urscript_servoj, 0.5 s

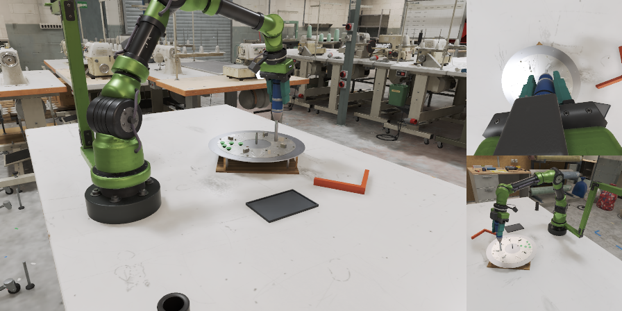R joints -29 32 -33 80 6 69 -44, 529 79 194, 26 9 -96, 31 -95 0, 37. Camera -172 -743 401, 51 79 -35, 84 -54 1
servoj([-0.5091, 0.5536, -0.5680, 1.3986, 0.0972, 1.1984, -0.7761])
rq_move(155)

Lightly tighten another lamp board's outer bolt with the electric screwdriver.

servoj([-0.5113, 0.5508, -0.5703, 1.3884, 0.0848, 1.2135, -0.7740])
rq_move(254)
